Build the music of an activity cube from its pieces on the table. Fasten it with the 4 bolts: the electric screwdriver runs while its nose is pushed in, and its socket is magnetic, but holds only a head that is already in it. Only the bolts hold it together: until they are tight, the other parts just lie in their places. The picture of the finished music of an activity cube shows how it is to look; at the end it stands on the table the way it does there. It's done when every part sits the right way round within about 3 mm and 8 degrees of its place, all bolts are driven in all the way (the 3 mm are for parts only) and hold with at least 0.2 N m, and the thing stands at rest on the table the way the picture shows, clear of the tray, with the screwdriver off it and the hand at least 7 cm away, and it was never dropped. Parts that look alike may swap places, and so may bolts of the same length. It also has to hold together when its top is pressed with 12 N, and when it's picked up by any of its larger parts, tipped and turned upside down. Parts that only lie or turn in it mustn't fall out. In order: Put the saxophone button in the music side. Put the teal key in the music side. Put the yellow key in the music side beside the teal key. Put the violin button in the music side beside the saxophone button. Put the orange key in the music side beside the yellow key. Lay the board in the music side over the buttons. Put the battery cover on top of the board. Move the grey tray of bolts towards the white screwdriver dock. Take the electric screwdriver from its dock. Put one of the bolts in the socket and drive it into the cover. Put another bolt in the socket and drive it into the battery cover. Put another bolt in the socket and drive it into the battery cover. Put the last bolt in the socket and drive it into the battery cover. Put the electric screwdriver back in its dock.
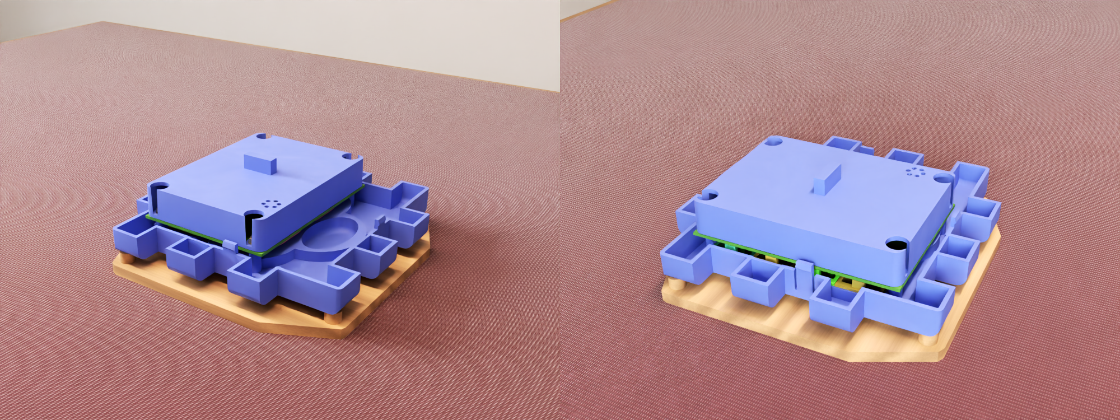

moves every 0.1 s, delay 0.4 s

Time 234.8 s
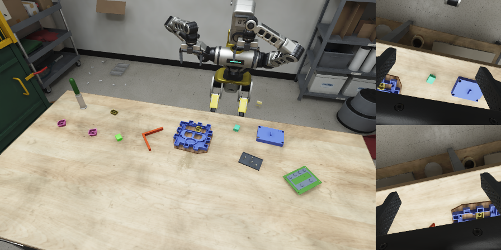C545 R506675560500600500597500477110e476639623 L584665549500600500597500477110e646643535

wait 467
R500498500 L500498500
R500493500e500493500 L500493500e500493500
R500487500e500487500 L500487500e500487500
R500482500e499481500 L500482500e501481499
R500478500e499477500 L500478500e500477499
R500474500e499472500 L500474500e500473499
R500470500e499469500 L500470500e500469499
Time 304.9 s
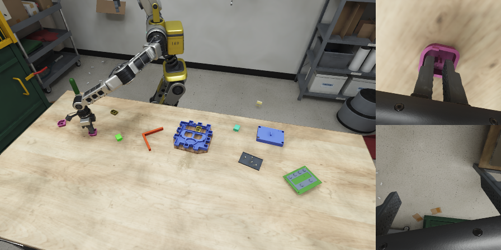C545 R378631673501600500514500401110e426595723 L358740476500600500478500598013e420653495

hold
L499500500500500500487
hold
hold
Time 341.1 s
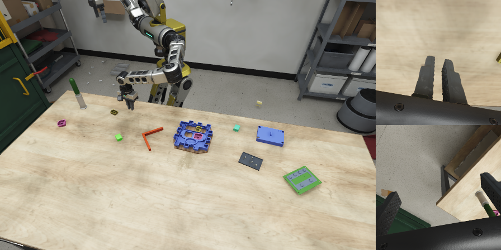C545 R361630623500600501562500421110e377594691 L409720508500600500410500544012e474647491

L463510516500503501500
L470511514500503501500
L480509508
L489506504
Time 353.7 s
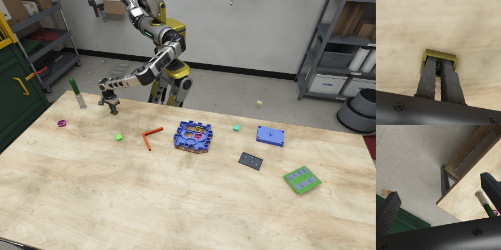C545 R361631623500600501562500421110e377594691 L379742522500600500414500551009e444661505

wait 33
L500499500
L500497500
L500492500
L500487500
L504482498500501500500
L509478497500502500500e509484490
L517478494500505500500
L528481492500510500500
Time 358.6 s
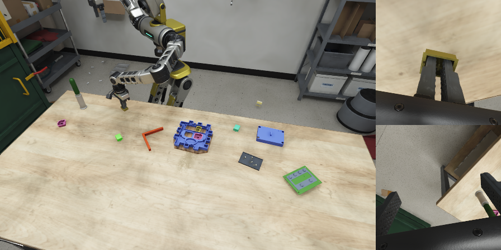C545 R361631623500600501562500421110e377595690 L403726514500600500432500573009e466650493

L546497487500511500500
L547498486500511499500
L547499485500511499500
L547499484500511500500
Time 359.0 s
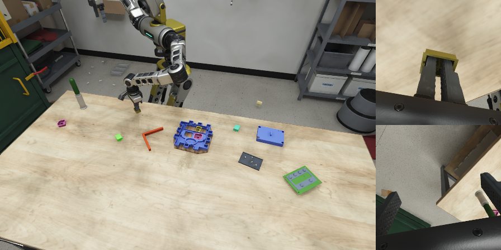C545 R361631623500600501562500421110e377595690 L427725507499600500449499586009e494648491

L548499484500511500500
L548500485500512499500
L548502485500513499500
L547503486500513500500
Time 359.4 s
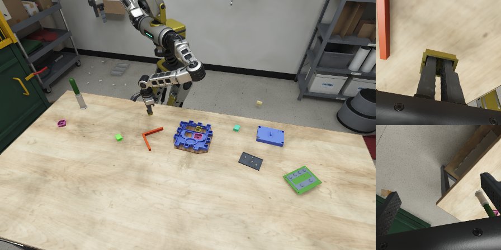C545 R361631623500600501562500421110e377595690 L448724501500600500465499594009e517647497

L545503485500513500500e534502531
L545503484500513500500
L544504485500515500500
L544507488500516499500e520499526
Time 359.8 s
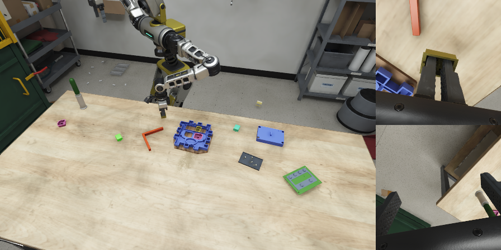C545 R361631623500600501562500421110e377595690 L469725495500600501483499598009e536647510

Re499497502 L541510489500517499500
L537512489500518500500e511499517
Re499498501 L529512490499516500500
L518510494500512500500e504503507
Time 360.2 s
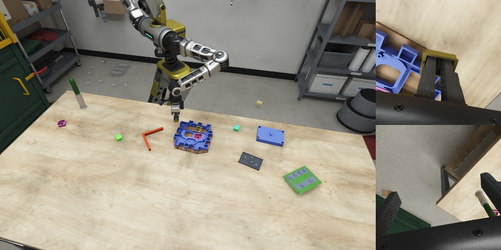C545 R361631623500600501562500421110e378596690 L488727488500600501504499600009e547647523

L509506497500507500500
L503503499500503500500
hold
hold
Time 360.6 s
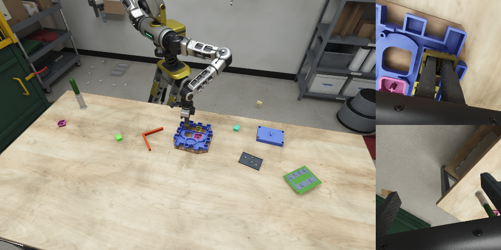C545 R361630623500600501562500421110e378595690 L501732485500600501527499596009e550646528

hold
hold
hold
hold
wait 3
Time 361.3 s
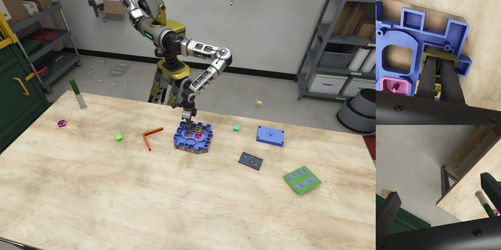C545 R361631623500600501562500421110e378596690 L502732484500600501530499596009e550646528

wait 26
L500501499499500500500
L500502499
L500503499499500500500
L500503499
L500503500
L500504500
L500504500
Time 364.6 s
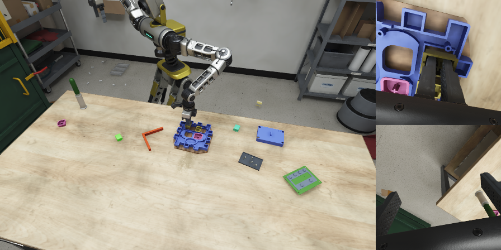C545 R361631623500600501562500421110e378596690 L502733484500600500530500596009e550646528

L500504500
L500505499
L500505499
L500504500
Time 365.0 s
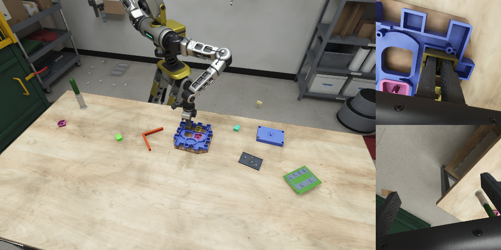C545 R361631623500600501562500421110e378596690 L502734484500600499530501596009e550646527

L500504500
L500504500
L500504500
L500504500
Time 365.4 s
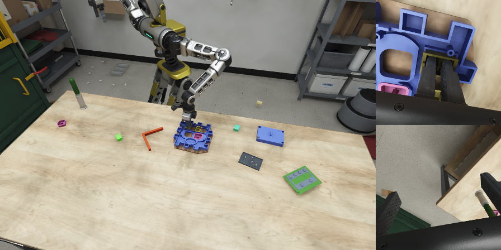C545 R361631623500600501562500421110e378596690 L502737484500600500530501596009e549646526

L500504500
hold
hold
hold
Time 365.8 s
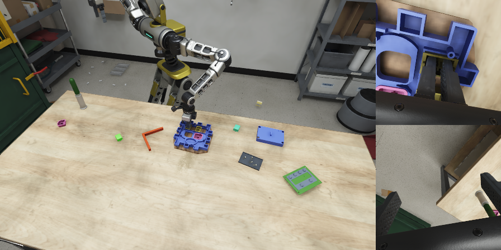C545 R361631623500600501562500421110e378596690 L502738484500600500529500596009e549646525

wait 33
L500501500500500500514
L500501500500500500503
hold
hold
hold
hold
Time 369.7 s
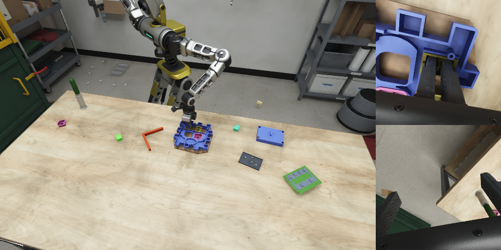C545 R361631623500600501562500421110e378596690 L502739484500600499530501596009e548646525

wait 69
L500498500
L500496500
L500491500
L500486500500500500540
L496479500500500500540
L491473500500501500535e503502505
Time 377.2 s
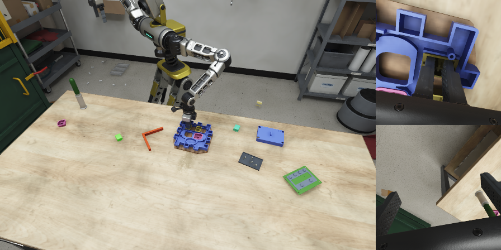C545 R361631623500600501562500421110e378596690 L502739484500600499530501596012e548646525

L483471498500503500500
L475472496500505500500
L466475495501507500500
L459479494500508500500
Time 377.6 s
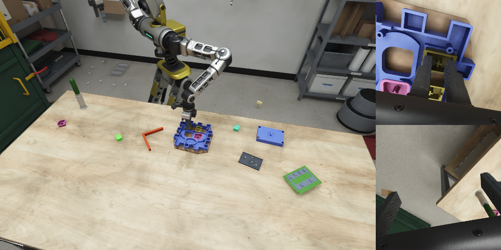C545 R361631623500600501562500421110e378596690 L501731484500600499530501595019e550646528

L455483493500509500500
L454486492500509499500
L454489492500508500500
L455491493500507500500
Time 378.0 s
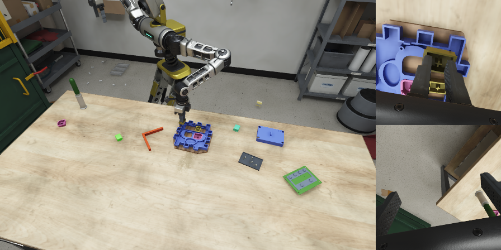C545 R361631623500600501562500421110e378596690 L488719482500600500538500593019e545646520

L456494493500507500500
L456497493500506500500
L456498494500506500500
L455497495500507500500
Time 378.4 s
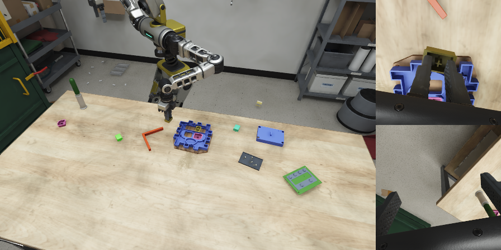C545 R361631623500600501562500421110e378596690 L468713478500600500549500587019e532647506

L455497494500507500500e459497483
Re500501500 L455499493500507501500
L455501491500507501500e457499489
Re501502499 L455503490500507500500
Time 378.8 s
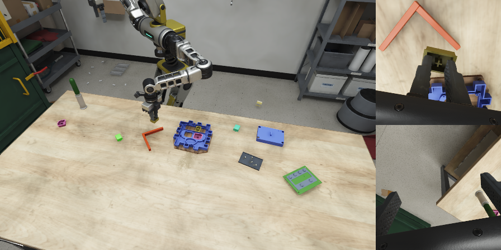C545 R361631623500600501562500421110e378596690 L451712476501600500556500583019e519648499

L455506490499508500500e454500494
L458511490499509500500
L459512490499509501500
L461519492500509501500
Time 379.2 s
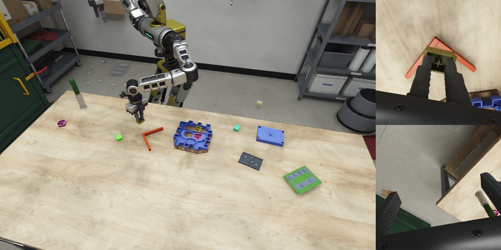C545 R361631623500600501562500421110e377595690 L432712473500600501565499576019e501648492

L467522493500509500500
L475524495500509500500
L484521497499506500500
L492515499499504501500
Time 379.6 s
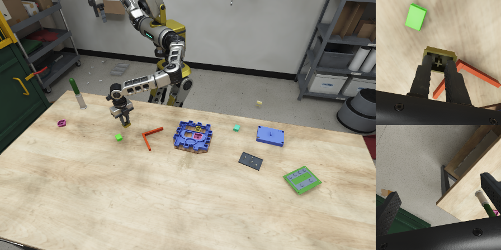C545 R361630623500600501562500421110e378596690 L413716469501600500574500567019e480649491

L497509500
hold
L500500500500500500500
hold
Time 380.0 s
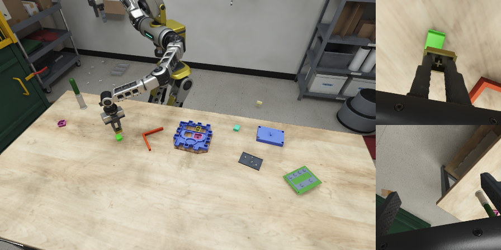C545 R361631623500600501562500421110e378596690 L400726467501600500582499557019e465655494

hold
hold
hold
hold
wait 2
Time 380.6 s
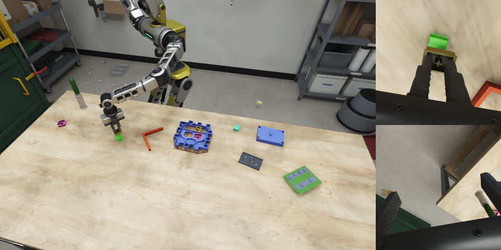C545 R361631623500600501562500421110e378596690 L400727466500600500583500556019e465655494

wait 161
L501498500
L503493500
L509487500500498500500
L517481501500496500500
L526478504500495500500
L535478507500493500500
L541482507500492500500
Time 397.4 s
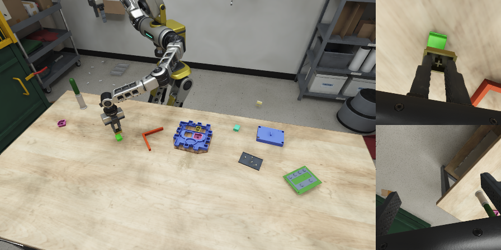C545 R361631623500600501562500421110e378596690 L401725467500600500583500556019e466655494

L543486506500491500500
L545490506501491500500
L547492507501492500500
L548495507500492499500
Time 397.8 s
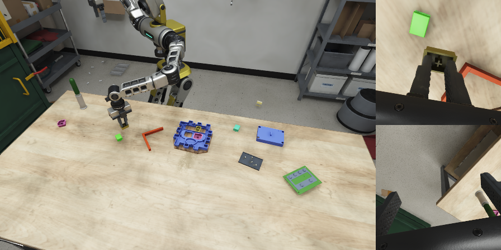C545 R361631623500600501562500421110e378596690 L416715469500600499576501565019e485649490

L547497508500493499500
L547498509501493500500
L548499509501493500500
L548501509500493499500
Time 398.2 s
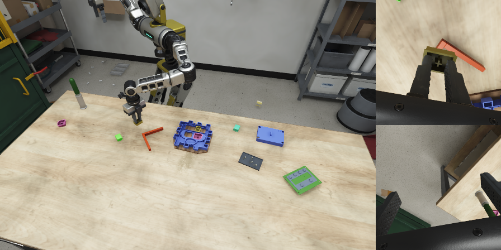C545 R361631623500600501562500421110e378596690 L436711472500600499567501574019e505648493

L546503509500493499500
L545505508500493500500
L546507507500492500500e535502529
L547509507500492500500
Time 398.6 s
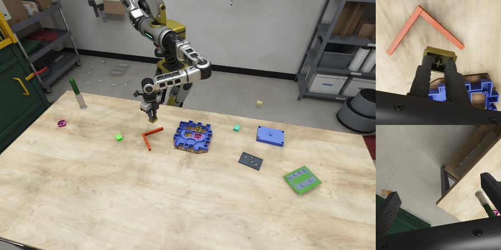C545 R361631623500600501562500421110e378596690 L455711475500600499560501580019e520647499

L546510508501492500500e529501532
Re499496501 L543512507501491500500
L541516507500491500500e521500529
Re499498501 L536522506500491500500
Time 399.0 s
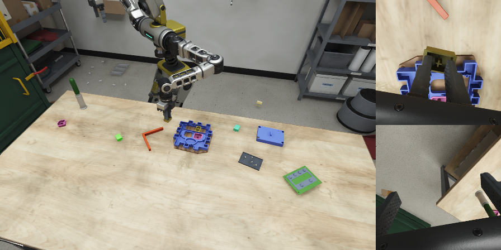C545 R361631623500600501562500421110e378597690 L478714479500600499549501587019e540647514

L529527505500491500500e510504517
Re499497501 L520524504500492499500
L511518503500495499500e502503504
Re499497501 L505510501499498500500
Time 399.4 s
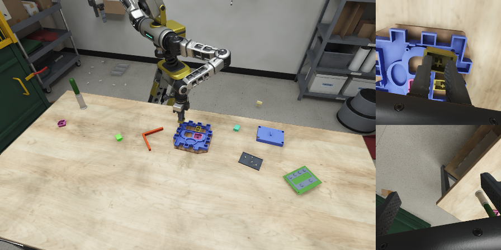C545 R361631623500600501562500421110e378596690 L494720482499600499538501592019e548646524

L502505501500499500500e502505503
Re499496501 L500500500
Le501504501
hold
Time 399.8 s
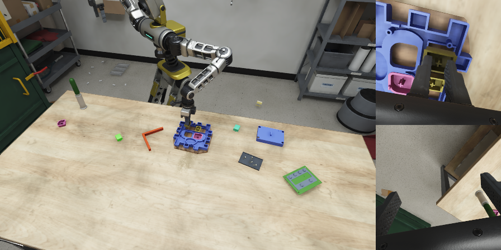C545 R361631623500600501562500421110e378597690 L501729483500600499529501596019e551646529

hold
hold
hold
hold
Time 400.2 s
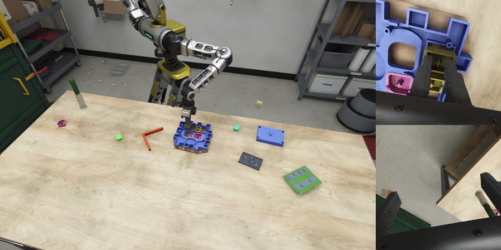C545 R361631623500600501562500421110e378596690 L501730483500600499529501596019e551647529

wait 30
L500501500
L499503500
L500504500
L500504500
L501503501
L501502501
